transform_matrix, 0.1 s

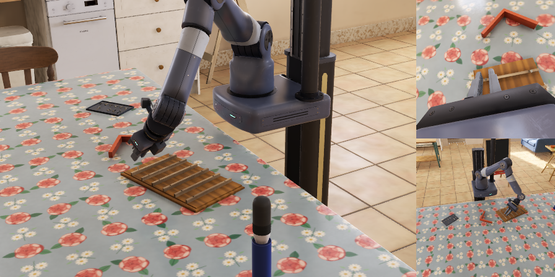R 518 170 65, 19 -64 -74, -94 -34 6, 16. Base. Camera 1000 1652 773, -39 -83 -40, -90 44 -3
matrix: 0.296 -0.937 0.186 0.518 -0.686 -0.344 -0.641 0.170 0.664 0.062 -0.745 0.065; gripper: 0.016
base: 0.000 0.000 0.000

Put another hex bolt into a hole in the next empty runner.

matrix: 0.453 -0.884 0.117 0.514 -0.625 -0.409 -0.665 0.132 0.636 0.228 -0.737 0.076
